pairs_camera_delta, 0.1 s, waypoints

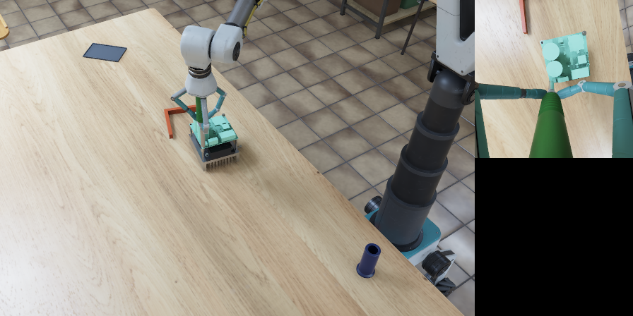R -96 -88 1435, 0 66 75, 95 24 -21, 21, tips 0 -19 165, 13 5 165, -17 7 166. Base. Camera 1141, 1 -69 -72

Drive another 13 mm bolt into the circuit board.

position x=+1 y=+0 z=+1 rotation rx=-0.6 ry=-0.1 rz=-0.1 grip=-14 thumb thumb_x=+0 thumb_y=+17 thumb_z=-9 index index_x=-16 index_y=-12 index_z=-15 middle middle_x=+20 middle_y=-13 middle_z=-13 | base forward=+0 left=+0 turn_left=+0.0
